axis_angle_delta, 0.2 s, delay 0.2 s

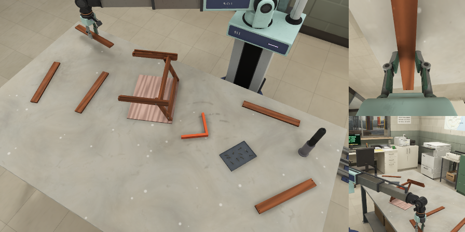R 460 -847 72, 0 0 -100, 99 -12 0, 36. Base. Camera 1376 225 1177, -48 -27 -83, -49 87 0

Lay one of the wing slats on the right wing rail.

position: 0.0 0.0 4.8; gripper: 2.5
